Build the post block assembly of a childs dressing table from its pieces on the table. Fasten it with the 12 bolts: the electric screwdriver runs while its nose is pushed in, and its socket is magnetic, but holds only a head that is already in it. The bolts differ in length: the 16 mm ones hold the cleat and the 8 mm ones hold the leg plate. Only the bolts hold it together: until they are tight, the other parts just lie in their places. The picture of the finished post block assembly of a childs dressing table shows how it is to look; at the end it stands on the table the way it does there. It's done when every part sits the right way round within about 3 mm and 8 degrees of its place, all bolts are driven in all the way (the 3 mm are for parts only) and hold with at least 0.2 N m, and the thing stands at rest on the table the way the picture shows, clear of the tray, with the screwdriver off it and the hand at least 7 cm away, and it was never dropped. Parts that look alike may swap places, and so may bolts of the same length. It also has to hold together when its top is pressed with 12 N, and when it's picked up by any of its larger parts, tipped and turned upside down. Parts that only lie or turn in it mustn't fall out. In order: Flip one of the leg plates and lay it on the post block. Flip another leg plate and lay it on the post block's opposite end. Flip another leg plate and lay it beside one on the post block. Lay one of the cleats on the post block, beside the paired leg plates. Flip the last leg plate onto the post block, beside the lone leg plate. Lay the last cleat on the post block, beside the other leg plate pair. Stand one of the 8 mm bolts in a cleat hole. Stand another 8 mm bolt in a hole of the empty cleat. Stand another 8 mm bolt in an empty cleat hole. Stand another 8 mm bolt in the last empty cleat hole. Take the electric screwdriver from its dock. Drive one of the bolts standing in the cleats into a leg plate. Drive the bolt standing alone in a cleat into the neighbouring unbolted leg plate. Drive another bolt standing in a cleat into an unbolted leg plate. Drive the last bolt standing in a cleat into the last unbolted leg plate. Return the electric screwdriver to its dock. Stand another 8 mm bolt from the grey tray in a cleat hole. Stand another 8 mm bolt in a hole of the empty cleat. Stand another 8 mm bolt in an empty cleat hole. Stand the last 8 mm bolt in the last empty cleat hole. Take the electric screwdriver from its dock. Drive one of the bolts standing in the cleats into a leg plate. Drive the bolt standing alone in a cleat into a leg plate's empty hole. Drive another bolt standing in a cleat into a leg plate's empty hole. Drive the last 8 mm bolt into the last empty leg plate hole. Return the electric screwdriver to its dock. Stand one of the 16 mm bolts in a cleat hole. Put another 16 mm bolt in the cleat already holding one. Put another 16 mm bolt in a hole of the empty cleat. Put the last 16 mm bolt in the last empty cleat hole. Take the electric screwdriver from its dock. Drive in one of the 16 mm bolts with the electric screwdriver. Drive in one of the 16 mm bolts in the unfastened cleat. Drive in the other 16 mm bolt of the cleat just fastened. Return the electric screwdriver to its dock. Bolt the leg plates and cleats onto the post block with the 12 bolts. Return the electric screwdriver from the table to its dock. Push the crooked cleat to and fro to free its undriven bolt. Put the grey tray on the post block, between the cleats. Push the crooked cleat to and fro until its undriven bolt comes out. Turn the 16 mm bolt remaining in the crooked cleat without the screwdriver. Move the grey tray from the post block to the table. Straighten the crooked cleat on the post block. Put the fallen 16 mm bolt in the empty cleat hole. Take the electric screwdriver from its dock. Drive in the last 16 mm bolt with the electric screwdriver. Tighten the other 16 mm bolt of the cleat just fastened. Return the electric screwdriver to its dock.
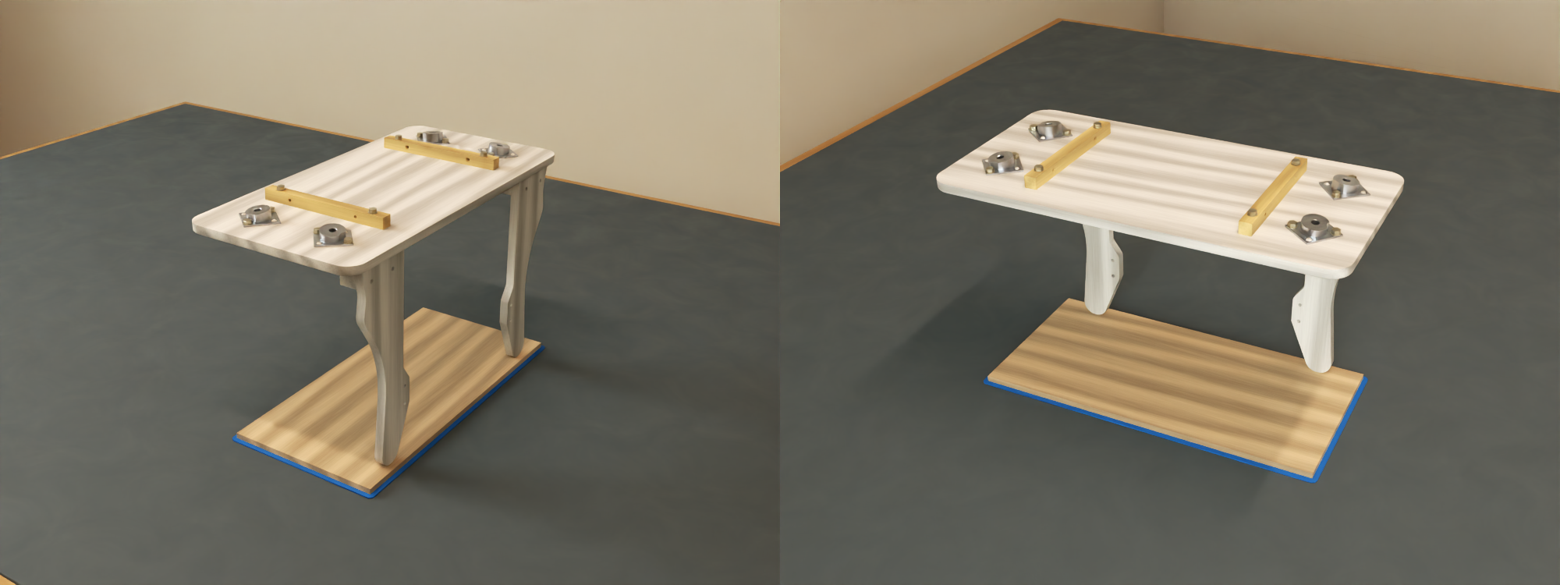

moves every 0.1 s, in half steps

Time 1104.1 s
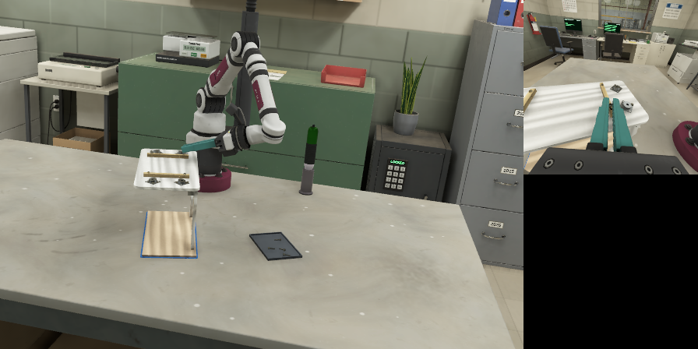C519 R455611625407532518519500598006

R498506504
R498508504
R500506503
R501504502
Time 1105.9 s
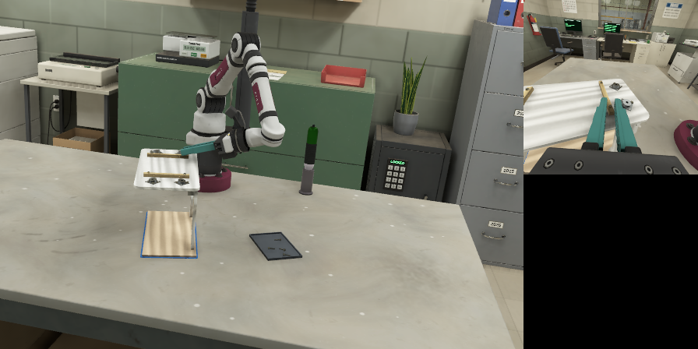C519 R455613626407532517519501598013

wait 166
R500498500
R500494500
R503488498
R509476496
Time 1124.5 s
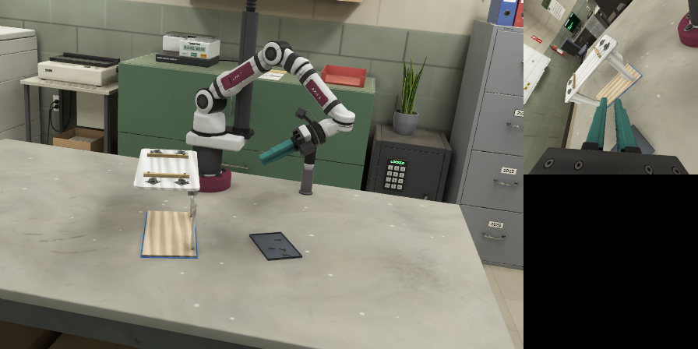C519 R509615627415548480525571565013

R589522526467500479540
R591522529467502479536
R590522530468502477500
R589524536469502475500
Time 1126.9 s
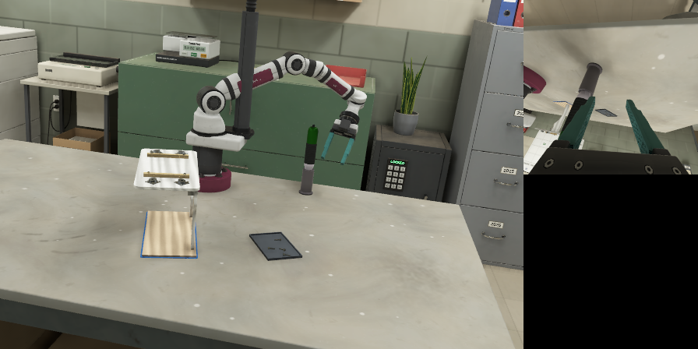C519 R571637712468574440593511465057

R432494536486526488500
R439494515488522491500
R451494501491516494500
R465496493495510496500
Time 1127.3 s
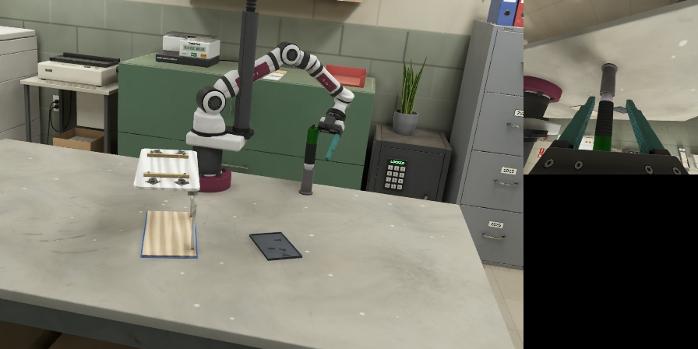C519 R558636716466571438587499451057

R478498491
hold
hold
hold
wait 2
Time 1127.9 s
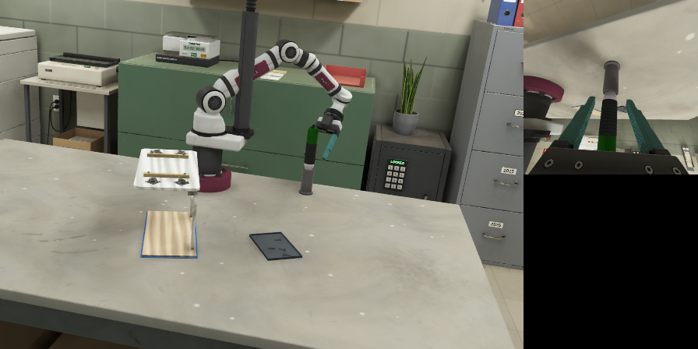C519 R556636715465571439586499449057

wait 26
R499502498500500500494
R497502492
R491504484500500500488
R486506478
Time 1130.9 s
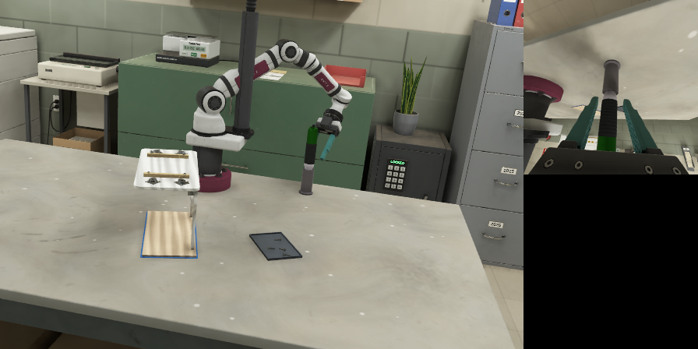C519 R555636713465571439586499449045

R481506472
R477506465
R477506465
R479504471
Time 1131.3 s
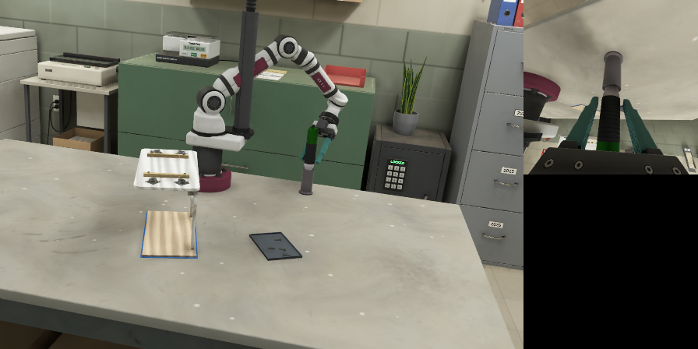C519 R551638707465571439586499449045

R485502479
R492502486
R497502492
hold
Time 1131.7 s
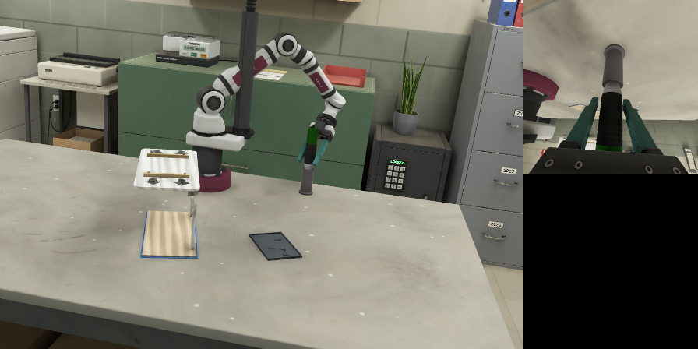C519 R549638703465571439586499449045

hold
R500498500500500500460
R500500500500500500460
R500500500500500500460
R500500500500500500462
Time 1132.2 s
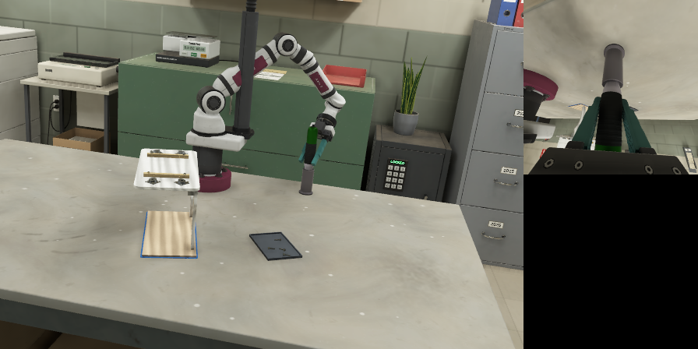C519 R549638703465571439586499450035

hold
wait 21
R500496500
R500488500
R500470500
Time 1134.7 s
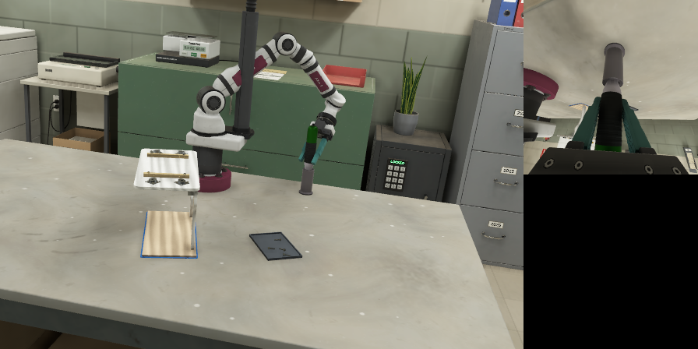C519 R549637703465571439586499449035

R502450499
R502432499498500501500
R502420496
R506420488500502500500
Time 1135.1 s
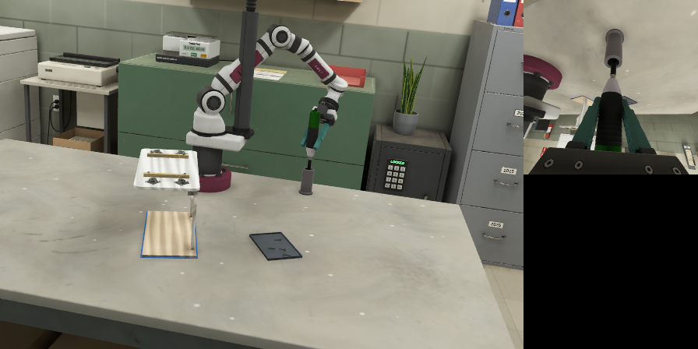C519 R549622702465571439586499450035

R515428476500504497500
R526444458502508496500
R535460439502510493500
R538472420503510490500
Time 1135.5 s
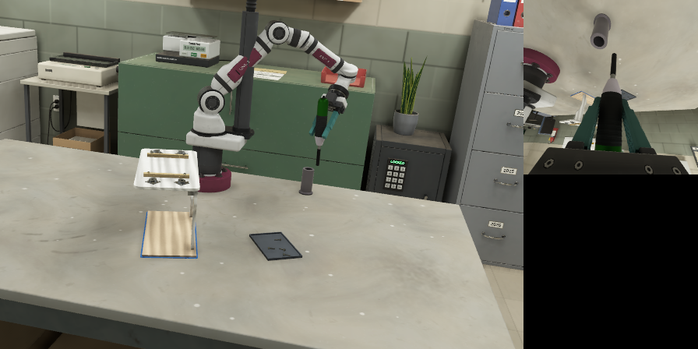C519 R555612693464574444583498444035

R539480409502510489500
R535482399500510490500
R531484395500512490500
R523482393499512488500
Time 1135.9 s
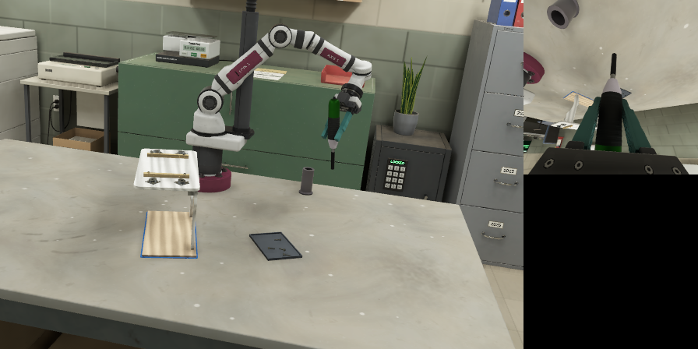C519 R561608675464578448578494438035

R515480392497510490500
R505478392497510492500
R495480392497510492500
R483480393495510494500
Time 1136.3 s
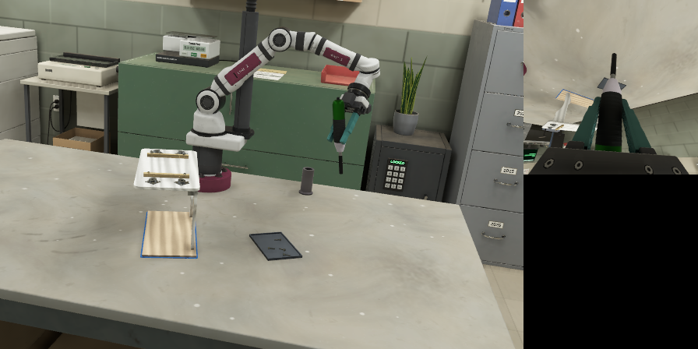C519 R562604649465580451571489431035

R476480393495510494500
R468478397495510496500
R462476399495510496500
R452476401494510499500
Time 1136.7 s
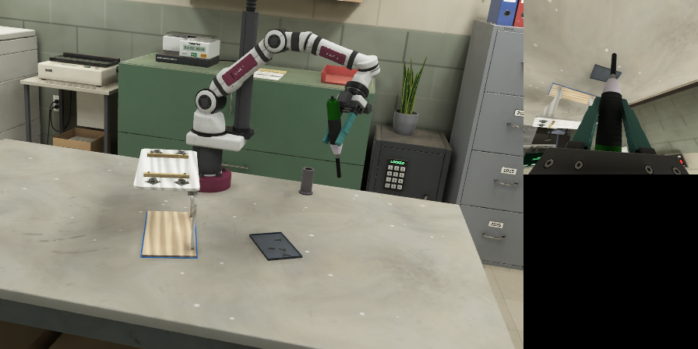C519 R556600630464580452566485426035

R445478406496510501500
R438478409496510501500
R431478417496510501500
R424478422495510504500
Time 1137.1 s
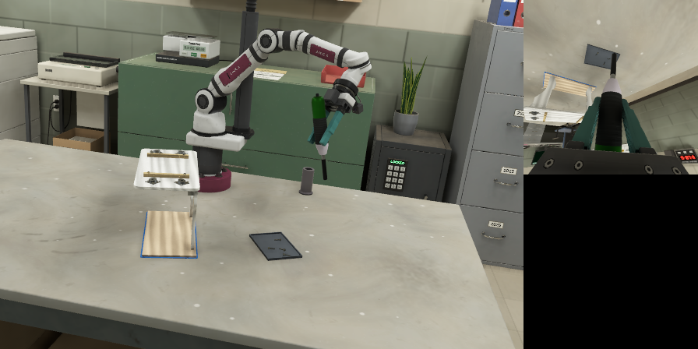C519 R541596610459579453559484421035

R421482427496512505500
R416482430496512505500
R412480436499510506500
R410480442499510506500
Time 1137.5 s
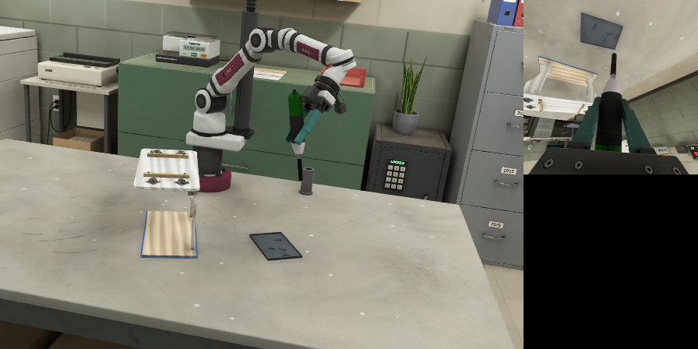C519 R526592597454577456554485417035

R406482450500510507500
R401482457499510508500
R395482463502510509500
R391482471503512508500
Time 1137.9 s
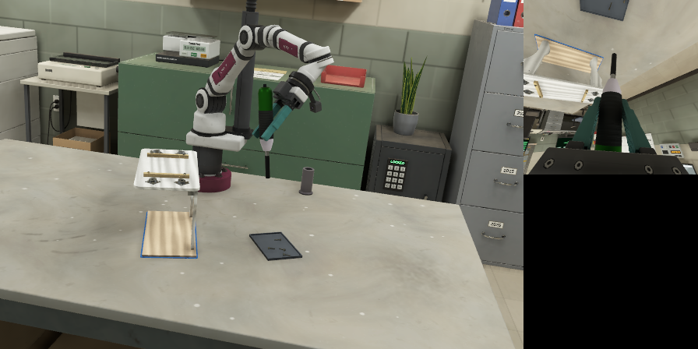C519 R503589586446575461548489413035

R389482478503512508500
R389482485502512509500
R390484489504510509500
R389482495506510508500
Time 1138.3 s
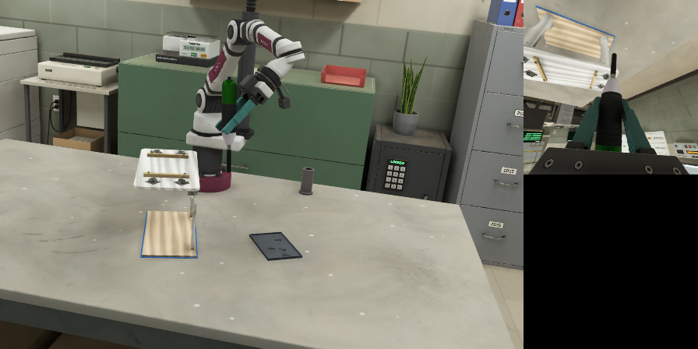C519 R479585583440573468541494409035

R393484500507512510500
R404488504504510509500
R417496509503508508500
R440506510504506505500
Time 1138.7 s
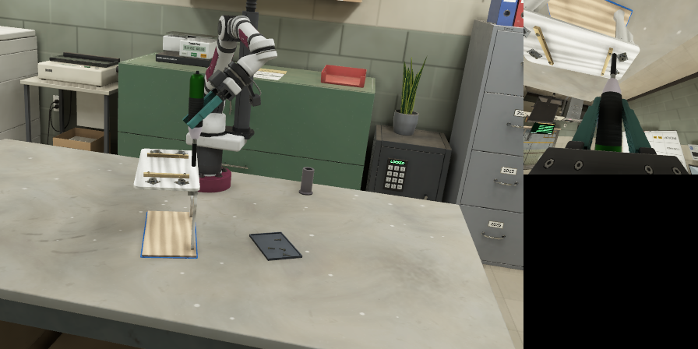C519 R460584584434571474535498406035

R462514506502506503500
R483518500
R494514499
R500506500
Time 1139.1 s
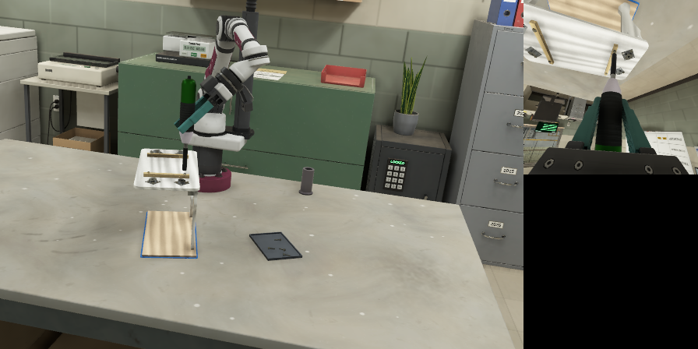C519 R457587584433570476533499406035

hold
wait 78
R500500500
hold
R501502502
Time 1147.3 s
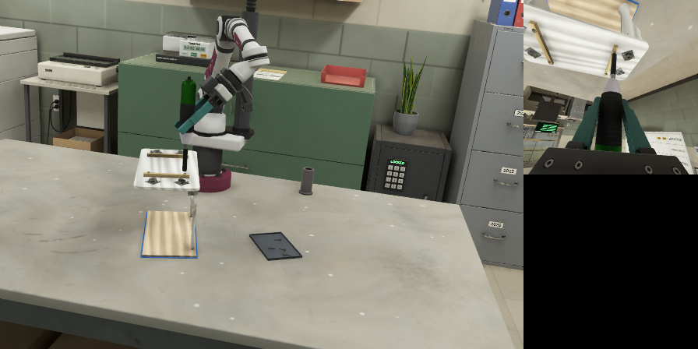C519 R457587584433570476533499406035

R501504502
R501504502
R500504500
R500504500
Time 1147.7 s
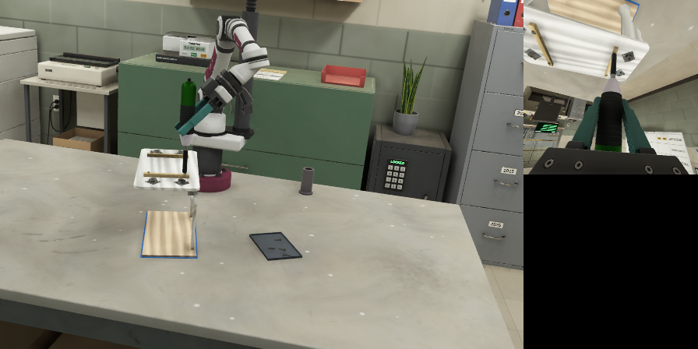C519 R457589584433570476533499406035

R500504500
R500504500
R500506500
R500506500
